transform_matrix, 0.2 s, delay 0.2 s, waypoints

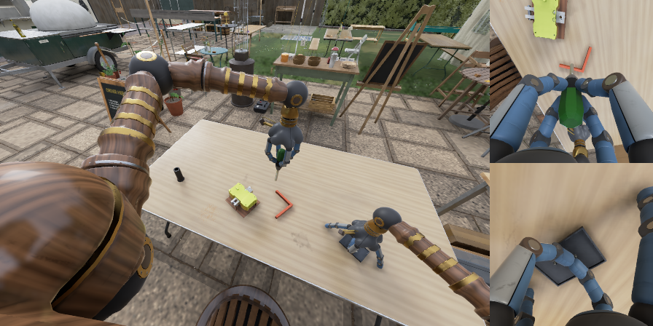R 566 -346 775, 0 0 -100, 91 -41 0, 0, tips 0 -8 161, 127 0 172, 0 8 161, -125 0 173. L 645 85 1131, -1 0 -100, 87 49 0, 25, tips 0 22 178, 22 0 179, 0 -23 178, -22 0 178. Base. Head 23 46. Camera 112 30 1638, 64 27 -72, 38 -92 0
right matrix: 0.405 0.914 -0.002 0.566 0.914 -0.405 -0.002 -0.346 -0.003 -0.001 -1.000 0.775; gripper: 0.000; thumb: 0.000 -0.008 0.161; index: 0.127 0.000 0.172; middle: 0.000 0.008 0.161; ring: -0.125 0.000 0.173
left matrix: -0.487 0.873 -0.007 0.645 0.873 0.487 0.003 0.085 0.006 -0.005 -1.000 1.131; gripper: 0.025; thumb: 0.000 0.022 0.178; index: 0.022 0.000 0.179; middle: 0.000 -0.023 0.178; ring: -0.022 0.000 0.178
base: 0.000 0.000 0.000
head: 0.394 0.799

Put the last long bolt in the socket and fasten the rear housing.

right matrix: 0.397 0.918 0.001 0.567 0.918 -0.397 -0.004 -0.346 -0.003 0.003 -1.000 0.777; thumb: 0.000 -0.006 0.161; index: 0.129 0.000 0.170; middle: 0.000 0.007 0.160; ring: -0.129 0.000 0.170
left matrix: -0.494 0.869 -0.007 0.646 0.869 0.494 0.002 0.086 0.005 -0.005 -1.000 1.132; gripper: 0.010; thumb: 0.003 -0.004 0.161; index: -0.017 0.002 0.151; middle: 0.001 0.014 0.152; ring: 0.015 0.000 0.153
base: 0.000 0.000 -0.001
head: 0.392 0.799
